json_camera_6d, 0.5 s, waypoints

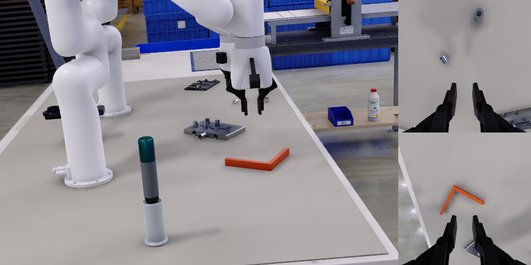R 135 -71 1586, 7 95 30, -100 7 0, 28. L 120 -170 2177, 7 95 30, 56 21 -80, 28. Camera 588, -7 -95 -30
{"right": {"position": [0.135, -0.071, 1.586], "rotation": [0.017, 0.300, -0.954, -0.998, 0.069, 0.004], "gripper": 0.028}, "left": {"position": [0.120, -0.170, 2.177], "rotation": [0.828, -0.223, 0.515, 0.556, 0.207, -0.805], "gripper": 0.028}}

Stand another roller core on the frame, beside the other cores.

{"right": {"position": [0.135, -0.071, 1.586], "rotation": [0.017, 0.300, -0.954, -0.998, 0.070, 0.004], "gripper": 0.028}, "left": {"position": [0.144, -0.176, 2.269], "rotation": [0.479, -0.297, 0.826, 0.875, 0.081, -0.478], "gripper": 0.028}}
